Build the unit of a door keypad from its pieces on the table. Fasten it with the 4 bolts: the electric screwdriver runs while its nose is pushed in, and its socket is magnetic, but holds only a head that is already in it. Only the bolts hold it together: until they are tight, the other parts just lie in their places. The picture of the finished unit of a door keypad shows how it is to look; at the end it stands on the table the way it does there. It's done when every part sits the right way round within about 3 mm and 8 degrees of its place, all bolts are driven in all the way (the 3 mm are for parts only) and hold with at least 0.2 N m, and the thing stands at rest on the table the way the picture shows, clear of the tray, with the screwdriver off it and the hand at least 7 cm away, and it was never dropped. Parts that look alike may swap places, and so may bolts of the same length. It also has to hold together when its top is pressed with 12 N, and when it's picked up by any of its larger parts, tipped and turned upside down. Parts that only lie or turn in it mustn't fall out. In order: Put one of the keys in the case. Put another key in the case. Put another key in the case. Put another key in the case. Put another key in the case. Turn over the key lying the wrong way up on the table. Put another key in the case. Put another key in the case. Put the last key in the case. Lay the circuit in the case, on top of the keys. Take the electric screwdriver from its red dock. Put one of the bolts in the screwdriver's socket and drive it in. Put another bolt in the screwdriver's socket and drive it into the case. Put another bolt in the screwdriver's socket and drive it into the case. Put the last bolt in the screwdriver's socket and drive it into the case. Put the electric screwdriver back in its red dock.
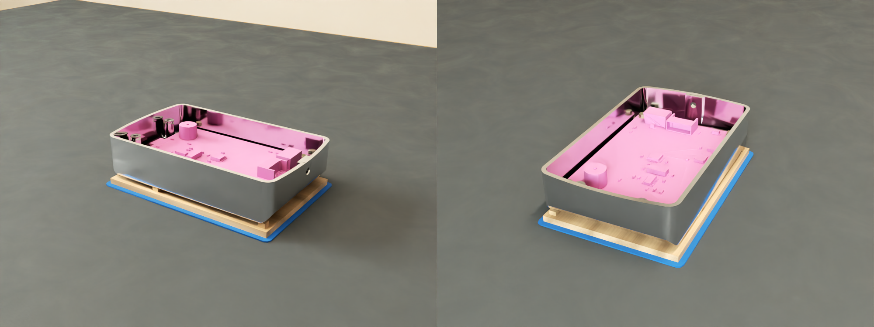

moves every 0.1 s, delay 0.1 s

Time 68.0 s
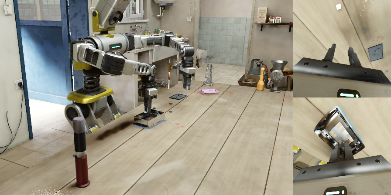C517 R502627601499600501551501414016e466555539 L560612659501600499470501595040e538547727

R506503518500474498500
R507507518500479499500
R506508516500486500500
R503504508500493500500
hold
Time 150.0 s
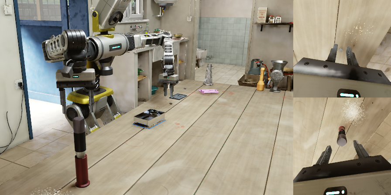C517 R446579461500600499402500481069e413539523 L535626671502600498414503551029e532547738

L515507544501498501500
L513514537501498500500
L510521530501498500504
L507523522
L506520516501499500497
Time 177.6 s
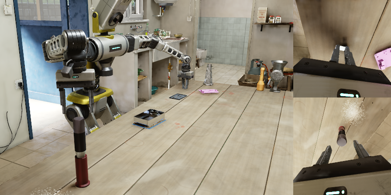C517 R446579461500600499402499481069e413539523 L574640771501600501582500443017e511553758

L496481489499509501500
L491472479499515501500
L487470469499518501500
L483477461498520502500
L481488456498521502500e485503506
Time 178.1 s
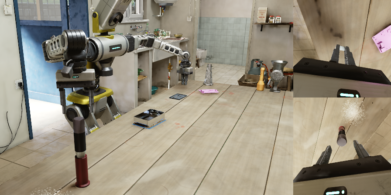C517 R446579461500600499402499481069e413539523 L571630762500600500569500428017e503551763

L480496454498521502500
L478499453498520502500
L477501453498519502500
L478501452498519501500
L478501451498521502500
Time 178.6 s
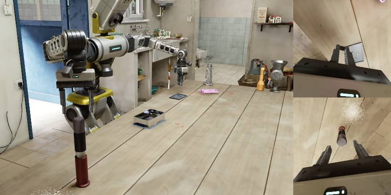C517 R446578461500600499402499481069e413540523 L559626737497600498537499407017e497552765

L479501452499522502500
L479500453499524501500
L479500453498526500500
L479500453498527501500
L479500453498527501500
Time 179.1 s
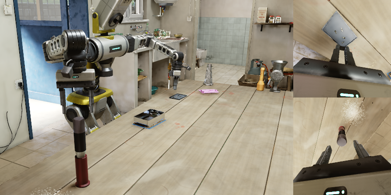C517 R446579461500600499402499481069e413540523 L548627711494600498493498400017e503551762

L480500453498527501500e529499483
L480500453498526500500
L479500453499526500500e535498473
Re502502500 L479500453499527500500e537498468
L480500453498527500500
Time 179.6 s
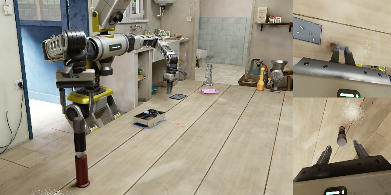C517 R446579461499600499402499481069e412538523 L536627685493600499445496416017e520552751

L481500454499526499500
L480500454498527500500e533499453
L480500454498527500500
L481499453498526499500
L480499453499526499500
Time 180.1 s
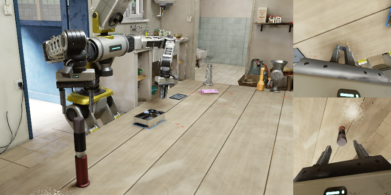C517 R446579461500600499402499481069e413539523 L524627659494600501411495455017e539551727

L480500454499526499500
L480500454498526499500
L480500453498525499500e505501444
L480500453498525499500
L480500453498525499500
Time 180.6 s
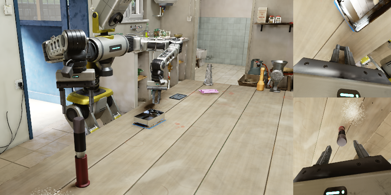C517 R446578461500600499402499481069e413539523 L513627633496600501400496503017e546553695

L480500453498524499500
L481500455498524499500
L483501458498525499500
L486505466498521499500
L490509475499513499500
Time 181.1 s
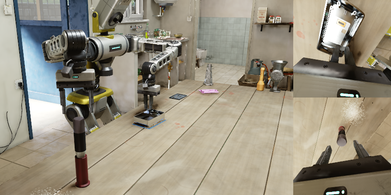C517 R446579461500600499402499481069e413539523 L502627608499600500412499548017e540555667

L494508485499507499500
hold
hold
hold
hold
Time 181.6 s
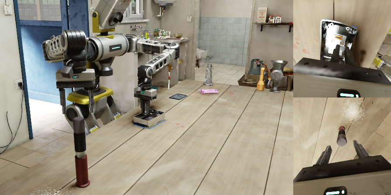C517 R446579461500600499402499481069e413539523 L499630601500600499420501560017e537557660

hold
hold
L500506500500500502500
L499513499500500506500
L498516499500500506500
L499513500499500503500
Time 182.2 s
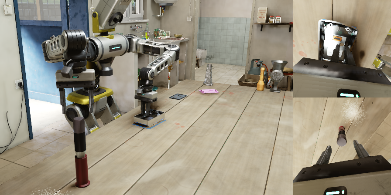C517 R446579461500600499402499481069e413539523 L499633601495600499420496560017e537559661

L500510500
L500508500
L500506500
hold
hold
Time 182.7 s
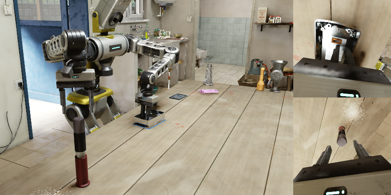C517 R446578461500600499402499481069e413539523 L498638601493600498420496560017e537563662

hold
hold
hold
L500503500
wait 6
L501502501
hold
L503502501
L504502501
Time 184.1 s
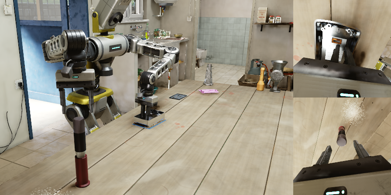C517 R446579461500600499402499481069e413539523 L498638601493600498420496560017e537563662

hold
L501502500
L500502500502500498500
L500502500504500497500
hold
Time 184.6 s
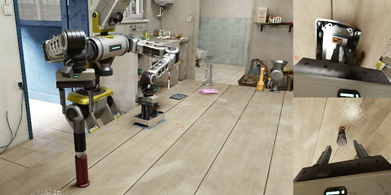C517 R446578461500600499402499481069e413539523 L499638601494600499420496560017e537562661

L500502500
hold
hold
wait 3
L500502500500499500515
L500502500500499500504
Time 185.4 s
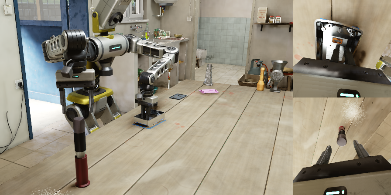C517 R446579461500600499402499481069e413539523 L499638601496600502420496560017e536562660

hold
hold
hold
hold
L500495500
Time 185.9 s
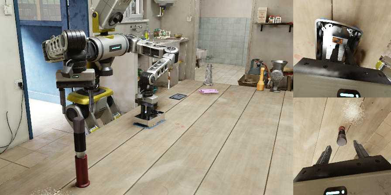C517 R446579461500600499402499481069e413539523 L499638601496600502419496559021e536562660

L499481501
L499472500e503481501
L500473500
L500481500
L500492500
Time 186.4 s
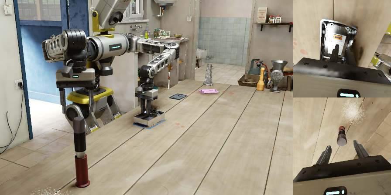C517 R446578461500600499402499481069e413539523 L499628601496600502419496559021e537556660

hold
L500500500
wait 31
L501499501
L506495508501494500500
L513490518501486500504
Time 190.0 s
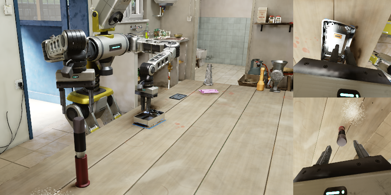C517 R446579461500600499402499481069e413539523 L499626601496600502419496559021e537555661

L520491527502476500500
L524496534502469500497
L528499539502467500500
L530500542503466500500
L531501543503466501500
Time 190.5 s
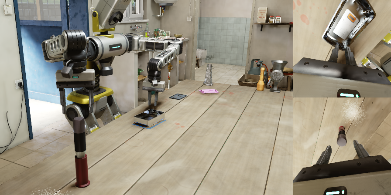C517 R446579461500600500402500481069e413539523 L510623617494600502402494517022e544552679

L531501543503466501500
L530500542503466500500
L529500541503467499505e495494547
Re502501500 L528500540503467500500
L527500539503466500497e489497543
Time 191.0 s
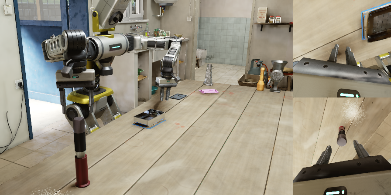C517 R446578461500600500402499481069e413538523 L527623640492600502412494453027e545551707

Re501502500 L527500539503466500500
L528499539503466499500e485496538
L528501539503466500500
L530500538502467499500
L530501540503467499500
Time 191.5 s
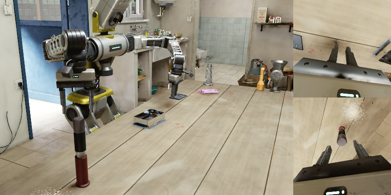C517 R446578461500600499402500481069e413539523 L543623661491600501459497409024e537550730

L530500539503466499505
L529500539502466499500
L529500539502467499496
L529500539503467499500
L529501539503466499500
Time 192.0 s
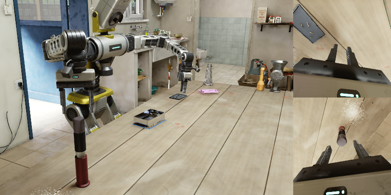C517 R446579461500600499402500481069e413539523 L560623683492600499522501402024e528550743

L530501539502466499500
L530500539502467499500
L531500541502469498500
L532500543502471498505
L532500544502471498500
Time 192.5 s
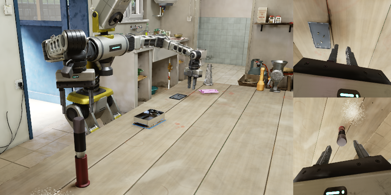C517 R446579461500600499402500481069e413539523 L576623705494600498575503434025e524551748

L532500542502471498497e505497496
L531501541502471498500
L530502541502471498500
L526508536502474498500
L523513529502478498500
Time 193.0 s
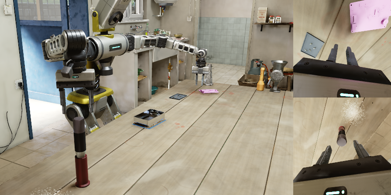C517 R446579461500600499402500481069e413538523 L593623728498600499599502485027e526551745

L517518521502482498500
L512519515501485498500
L507512509501491499500
L502504503
hold
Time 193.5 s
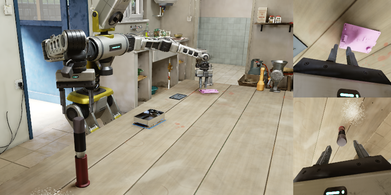C517 R446579461500600499402499481069e413538523 L602631739501600501599499517027e532556737

L500500500
hold
hold
hold
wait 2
L500505501
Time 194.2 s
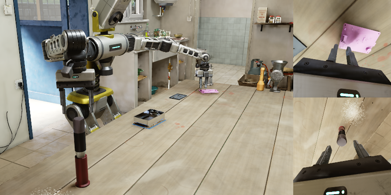C517 R446579461500600499402499481069e413538523 L602632739501600501599499516027e532556737

L500511502
L499515502
L499514501
L500509500
hold
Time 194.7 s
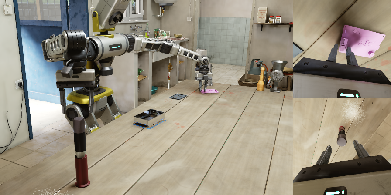C517 R446579461500600499402499481069e413538523 L602638740501600501599499516027e533559735

L500501500
hold
hold
hold
L500500500500500500473
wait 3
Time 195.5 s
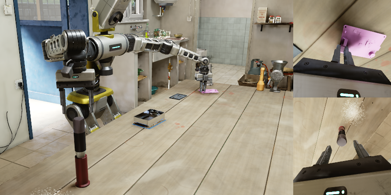C517 R446579461500600499402499481069e413538523 L602638740501600501599499516012e533559735

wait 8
L500490500
L500475500
L496467495500502500500
L490466487500505500500
L485474479500510500500
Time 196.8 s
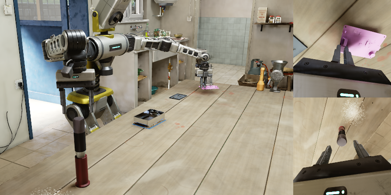C517 R446579461500600499402499481069e413538523 L601629739501600501599499515011e531555739

L481487473499515500500
L478496469499518500500
L476499467500519500500
L475499466500519500500
L474500466500519501500
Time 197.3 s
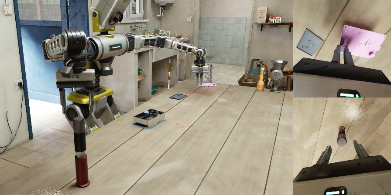C517 R446579461500600499402499481069e413538523 L590622724502600501599498487011e523551748

L474500466500519501500
L475501466500518500500
L475501465499518500500
L475500465499519500500
L475500465500519500500e505496496
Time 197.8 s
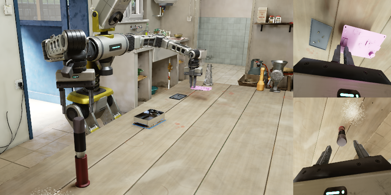C517 R446579461500600499402499481069e413538523 L576622706502600500589498454011e521551750

Re502503500 L475501466500518500500
L475501466500518500500e509498492
Re502502500 L475500466500519501500
L475499465499519500500e512495487
Re501503500 L475501466500518500500
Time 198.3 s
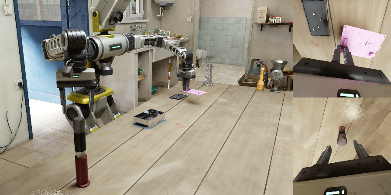C517 R446578461500600499402500481069e413538523 L562622686502600500567498425011e525550747

L475499466500518500500e515495482
Re502503500 L475501467500519501500
L475499466499519500500e517495478
Re501503500 L474501466500518500500
L476498465500518500500e518495471
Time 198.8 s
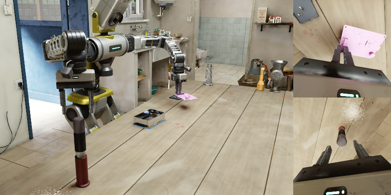C517 R446579461499600500402499481069e413539523 L548623668502600499536499407011e533550737

L475501467500518500500
L475500466499519500500
L474501466500519500500
L475500466500518500500
L475500467499518500500e511499461
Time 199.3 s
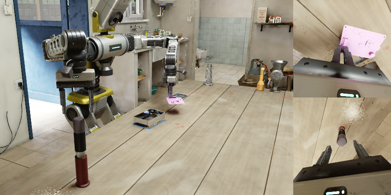C517 R446579461500600499402499481069e413538523 L534623649502600499501499400011e542549719

L475501467499519500500
L475500466500519500500
L476500465500518500500
L475500466500518500500
L476500467499518500500
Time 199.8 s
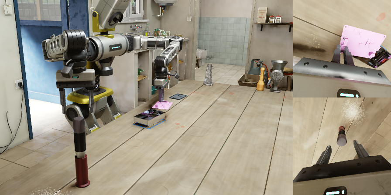C517 R446579461500600499402499481069e413538523 L520623630502600499467499406011e546550696

L478500469499517500500e496500462
L482503475500514500500
L486506482500510500500
L491506489499505501500
hold
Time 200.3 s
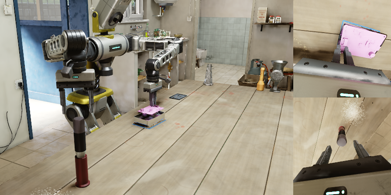C517 R446579461500600499402499481069e413539523 L509624616501600498442500419011e544552677

hold
hold
hold
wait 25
L500501500
L500505500
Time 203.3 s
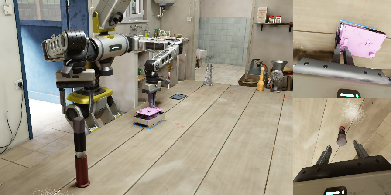C517 R446579461500600499402499481069e413538523 L508625615501600497441498420011e543552676

L500510500
L500512500
L499511500
L500511500
L500512500
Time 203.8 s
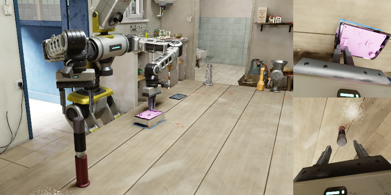C517 R446579461500600499402499481069e413538523 L508630615501600498441498420011e543555676

L500511500
L500509500
L500505500
hold
hold
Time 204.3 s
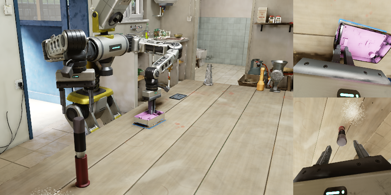C517 R446579461500600499402499481069e413538523 L508634615501600498441498420011e543558675

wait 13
L501501499
hold
hold
hold
hold
hold
L500501500500501500514
L500501500500501500508
hold
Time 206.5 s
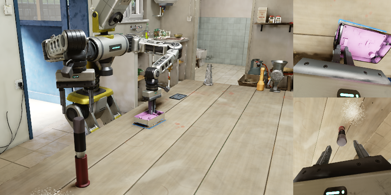C517 R446579461500600499402499481069e413539523 L508635614500600498440499420016e543558675

hold
hold
hold
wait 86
L500495500
L500482500
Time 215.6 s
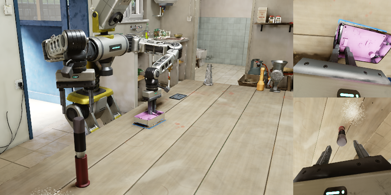C517 R446579461500600499402499481069e413538523 L508635615500600498440499420019e543558675

L501470504500500500503
L505469515
L510476528500499500496e506481531
Re502502500 L514488540
Re503506500 L516498548
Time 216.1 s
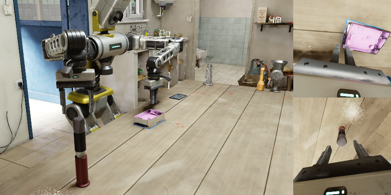C517 R446578461500600500402499481069e412538523 L511621623501600497441498420017e545550683

L516502550e499498556
L517500550501499500500
L517499550
L516502550501500500497
L516502548
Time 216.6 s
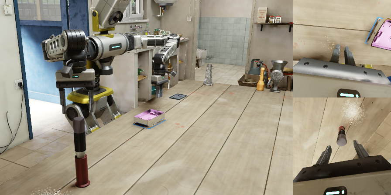C517 R446579461500600499402500481069e413538523 L521621650501600498441498419016e543548715

L516502549501499500500
L517501549
L517501549
L516500549
L516500550501499500497
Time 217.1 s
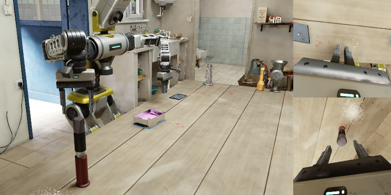C517 R446579461500600500402500481069e413538523 L530622677501600498442499419014e526549745

L517501550501499500507e453509534
L517502550
L517501550e457509521
L517502549
L516507547500499500500
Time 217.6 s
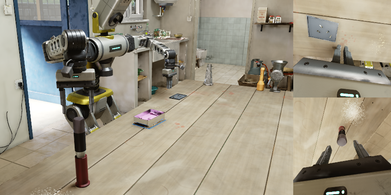C517 R446578461500600500402500481069e413540523 L540623705501600499443500418011e501553763

L515512543501499500503
L511516531e489503503
L506516519501500500495
L503509508
hold
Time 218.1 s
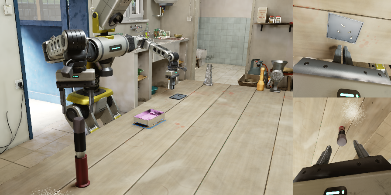C517 R446578461500600499402499481069e413540523 L546629722501600500444500417007e492554766

hold
L500500500
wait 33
R500505500500500500490 L501501499500504500500
R501514500 L503502498500513500500
R501522499 L505504497500521500500
